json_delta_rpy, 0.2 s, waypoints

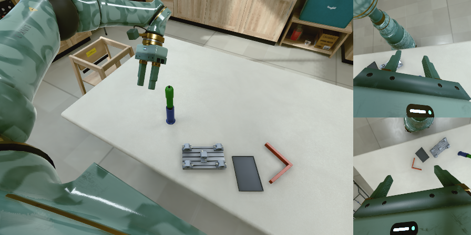R 369 -182 579, 1 0 -100, 0 100 0, 110. L 432 349 328, -63 -13 -77, 23 91 -34, 56. Base. Camera 99 38 718, 53 31 -79, 50 -87 0

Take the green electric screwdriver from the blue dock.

{"right": {"position": {"x": 0.2, "y": -0.1, "z": -0.1}}, "left": {"position": {"x": 15.0, "y": -2.1, "z": 1.9}, "rotation": {"roll": -6.4, "pitch": -6.5, "yaw": -11.7}}, "base": {"forward": -0.1, "left": 0.3, "turn_left": 0.0}}
